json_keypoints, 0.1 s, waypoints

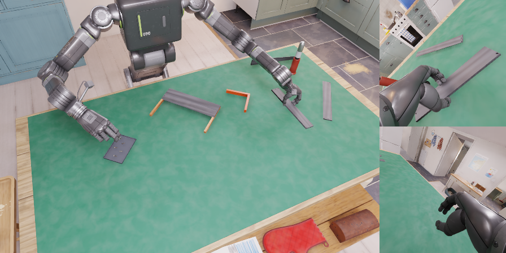R 548 -322 1003, 15 33 -93, 82 48 31, 24, tips 15 28 124, 23 66 125, 6 66 125, -10 40 66, -21 39 59. L 485 592 781, -1 -5 -100, -11 -99 5, 40, tips 14 -20 124, 24 -75 125, 6 -75 125, -10 -40 66, -21 -39 60. Base. Camera 1256 -305 1826, -60 25 -76, 38 93 1
{"right": {"points": [529.2, -361.8, 1114.5, 529.7, -332.5, 996.1, 565.5, -311.6, 1009.5], "thumb": [15.0, 27.5, 124.0], "index": [23.1, 65.8, 125.4], "middle": [6.1, 66.3, 125.5], "ring": [-10.2, 40.2, 65.8], "little": [-21.4, 38.8, 59.3]}, "left": {"points": [485.7, 597.2, 901.1, 481.5, 561.8, 782.6, 487.9, 621.4, 779.8], "thumb": [14.4, -19.6, 124.0], "index": [23.7, -74.6, 125.1], "middle": [6.5, -74.5, 125.2], "ring": [-9.6, -40.3, 66.0], "little": [-20.8, -38.8, 59.9]}, "base": [0.0, 0.0, 0.000]}

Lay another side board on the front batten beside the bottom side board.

{"right": {"points": [528.7, -361.7, 1114.2, 530.1, -331.8, 996.1, 564.7, -311.6, 1009.2], "thumb": [14.7, 28.0, 124.4], "middle": [6.0, 66.2, 124.5]}, "left": {"points": [483.0, 597.2, 895.9, 479.1, 561.9, 777.4, 486.3, 621.4, 774.6], "thumb": [14.6, -19.9, 124.0], "index": [23.7, -74.2, 125.1], "ring": [-9.7, -40.1, 65.8], "little": [-20.7, -38.8, 59.9]}, "base": [-0.3, 0.2, 0.000]}
